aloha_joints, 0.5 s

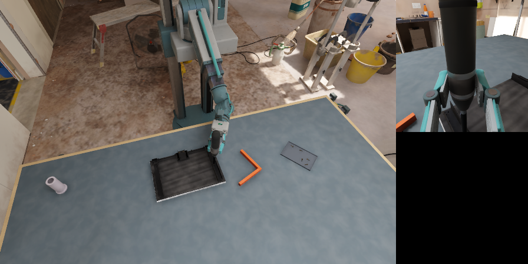R joints -2 62 38 38 -126 -40 -46, 720 -99 162, 87 -49 -3, -49 -87 1, 34. Torso joints 690. Base. Camera 1177 -277 909, -59 14 -79, 27 96 -3
[-0.029, 1.079, 0.038, 0.038, -2.206, -0.699, -0.795, 0.35, 0.690, 0.000, 0.000, 0.000]

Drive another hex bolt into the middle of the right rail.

[-0.032, 1.059, 0.041, 0.041, -2.223, -0.713, -0.771, 0.00, 0.690, 0.000, 0.000, 0.000]
